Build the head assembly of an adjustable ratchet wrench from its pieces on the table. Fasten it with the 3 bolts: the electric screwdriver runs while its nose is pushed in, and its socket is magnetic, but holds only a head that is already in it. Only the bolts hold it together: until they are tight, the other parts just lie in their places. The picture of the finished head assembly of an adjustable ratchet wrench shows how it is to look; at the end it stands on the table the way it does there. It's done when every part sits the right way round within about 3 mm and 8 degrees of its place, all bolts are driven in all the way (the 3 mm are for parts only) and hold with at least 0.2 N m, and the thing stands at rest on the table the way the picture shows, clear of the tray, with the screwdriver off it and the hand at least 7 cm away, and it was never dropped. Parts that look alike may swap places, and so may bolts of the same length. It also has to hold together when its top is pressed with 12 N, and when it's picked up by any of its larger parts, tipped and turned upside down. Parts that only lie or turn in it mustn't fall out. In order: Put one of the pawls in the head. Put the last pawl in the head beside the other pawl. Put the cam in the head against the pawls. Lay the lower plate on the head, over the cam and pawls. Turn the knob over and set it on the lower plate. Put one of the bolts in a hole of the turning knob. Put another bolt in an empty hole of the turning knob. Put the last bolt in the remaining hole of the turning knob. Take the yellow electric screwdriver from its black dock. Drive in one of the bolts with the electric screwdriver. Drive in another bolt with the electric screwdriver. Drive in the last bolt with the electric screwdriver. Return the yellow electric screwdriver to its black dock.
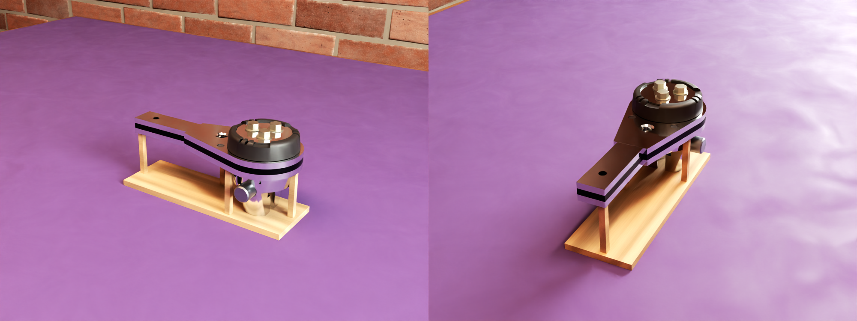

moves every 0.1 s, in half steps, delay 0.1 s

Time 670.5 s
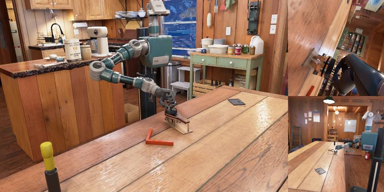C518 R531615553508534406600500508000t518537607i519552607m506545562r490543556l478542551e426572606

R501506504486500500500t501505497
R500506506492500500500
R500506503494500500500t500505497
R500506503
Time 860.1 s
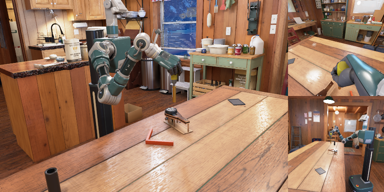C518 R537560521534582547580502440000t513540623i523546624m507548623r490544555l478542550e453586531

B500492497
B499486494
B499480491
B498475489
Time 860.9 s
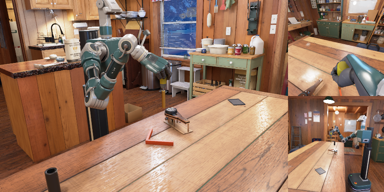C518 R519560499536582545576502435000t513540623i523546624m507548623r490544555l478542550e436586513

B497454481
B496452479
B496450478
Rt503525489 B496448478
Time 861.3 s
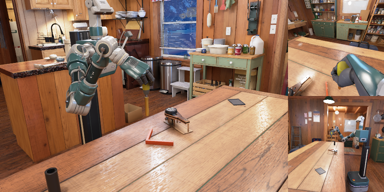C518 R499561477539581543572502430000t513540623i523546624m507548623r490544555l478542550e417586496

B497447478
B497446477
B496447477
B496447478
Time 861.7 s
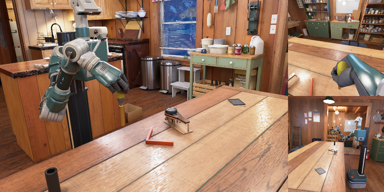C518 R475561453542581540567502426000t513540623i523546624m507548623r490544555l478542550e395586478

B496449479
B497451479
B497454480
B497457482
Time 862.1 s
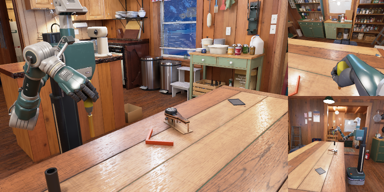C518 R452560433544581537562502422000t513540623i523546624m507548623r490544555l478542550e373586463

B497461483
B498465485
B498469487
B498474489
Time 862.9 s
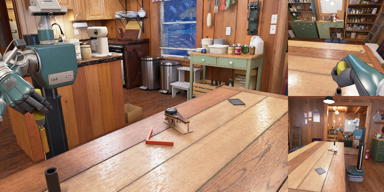C518 R425561414547581534557502418000t513540623i523546624m507548623r490544555l478542550e349586449

hold
hold
hold
hold
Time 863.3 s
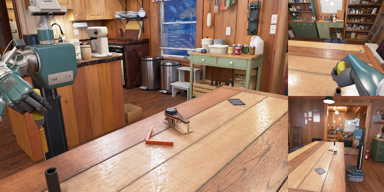C518 R426560414547582534557502418000t513540623i523546624m507548623r490544555l478542550e349586449

hold
hold
hold
hold
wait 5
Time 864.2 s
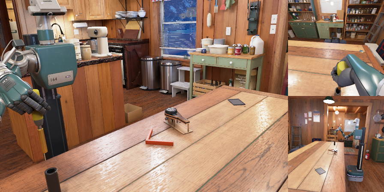C518 R425560414547582534557502418000t513540623i523546624m507548623r490544555l478542550e349586449

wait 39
R500500503
R501504504
R503514506
R504526507
R503534509500500503500
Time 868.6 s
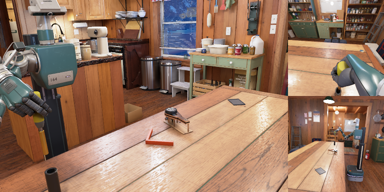C518 R426564414547582534557502418000t513540623i523546624m507548623r490544555l478542550e348589450

R503536509
R504538507
R506540506
R504544504499500501500
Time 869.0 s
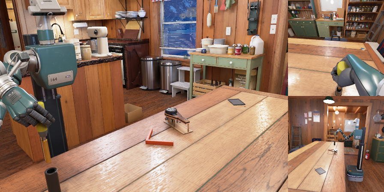C518 R427573415546582534557503418000t513540623i523546624m507548623r490544555l478542550e346593454

R500550503
R500552503
R503552503
R503548503
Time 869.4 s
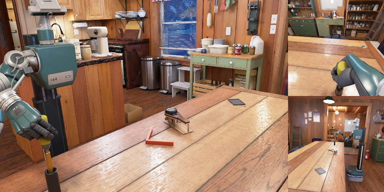C518 R427584415545582534557503418000t513540623i523546624m507548623r490544555l478542550e343599458

R500546503
R498544504
R498542504
R500536503
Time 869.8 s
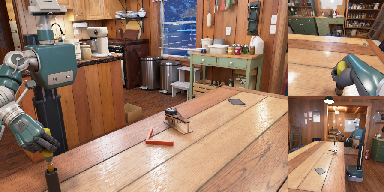C518 R427595415545582534557503418000t513540623i523546624m507548623r490544555l478542550e340603463

R500534503
R500526503
R500514503
R500506503
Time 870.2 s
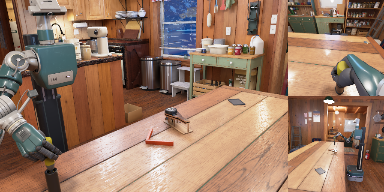C518 R427601415545582534557503418000t513540623i523546624m507548623r490544555l478542550e339605466

hold
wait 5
R500498503
R500502503
R501506501
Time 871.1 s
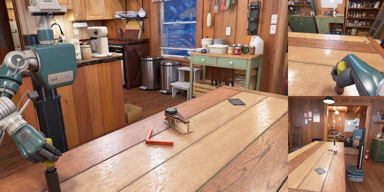C518 R427601415545582534557503418000t513540623i523546624m507548623r490544555l478542550e339606466

R501508501
R500506503
R499506501
R499508501
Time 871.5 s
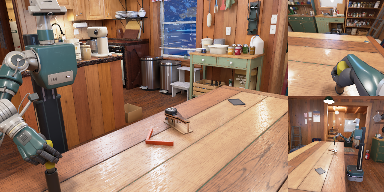C518 R427603415545582534557503418000t513540623i523546624m507548623r490544555l478542550e339606467

R500508500
R501494501
hold
hold
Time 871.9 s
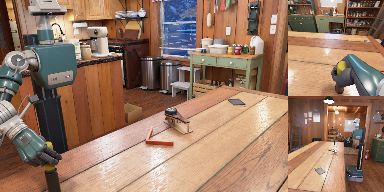C518 R427604415545582534557503418000t514540623i523546624m507547623r490544555l478542550e339606467

hold
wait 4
R500500503500500500500t501517494i497490496m499493496
Rt500504499i499498499m500498499r500500501
Rt500499500i500500499m500501500r500500501
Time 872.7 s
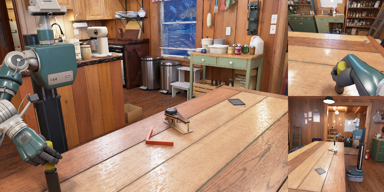C518 R427604415545582534556503418000t514539623i524548625m508547623r490544555l478542550e339606467

Ri499499499m500502500r500501500
Rt500500499i498497498m500503500r500501500
Rt500500499i499500499m500503500
Rt500495500i500506499m500511501r500498502l500499501
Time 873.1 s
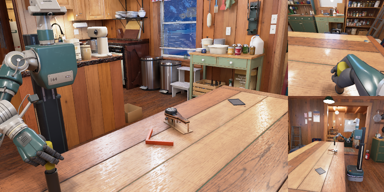C518 R427604415545582534557503418000t514536623i524552626m507550623r489544555l478542550e339606467

R500496503t501486501i500516497m500518501r500498503l501498505
Rt501478501i500524496m499522502r500499505l500499504
Rt501477500i499523498m499520501r501497506l501498504
Rt500481500i500519501m499518501r501498507l501499504
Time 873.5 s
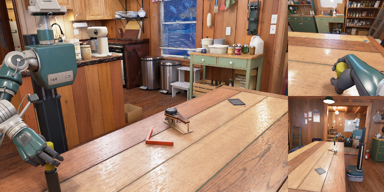C518 R427603415546582534557503418036t515519624i524571623m507570625r490542559l478540554e339606467

Rt500486500i500515502m500516500r500500506l501499504
Rt500493500r500501506
Rt500499500r500500505
Rr500500505l500500501
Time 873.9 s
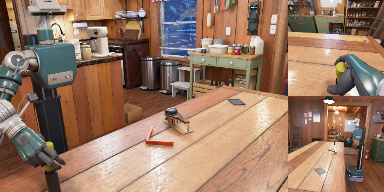C518 R427603415546582534556503417071t515503624i524589625m507588625r490540564l479539559e339606466

Rr500500505
hold
Rr500501504
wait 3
R504498504r500501502
R501492504
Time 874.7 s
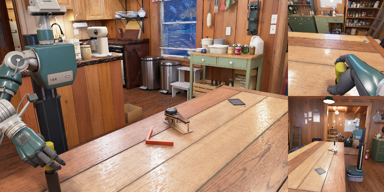C518 R427603414546582534556503417070t515505624i524589625m507589625r490540567l479539559e339606466

R501480504r500501501
R500466503
R499450501
R497438503
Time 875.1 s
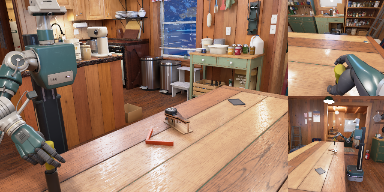C518 R427598414546582534557503418070t515505624i524589625m507589625r490541569l479539559e340604464

R499432501r499500499
R500430503
R494432508r500500498
R484438518
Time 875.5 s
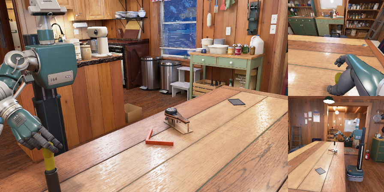C518 R426584414545582534557503418070t515505624i524589625m507589625r489541568l479539559e342598457

R474444530
R468452539r500499499
R466462540
R472472537
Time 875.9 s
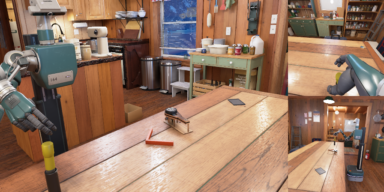C518 R420573421546582534556503417070t515505624i524589625m507589625r490541567l479539559e339595456

R481480529
R490488518
R495494510
hold
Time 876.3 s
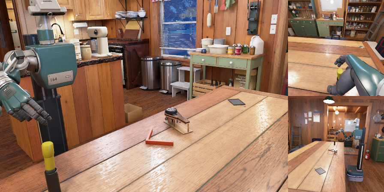C518 R417569425545582534556503417070t515505624i524589625m507589625r490540566l479539559e338595456

hold
hold
hold
hold
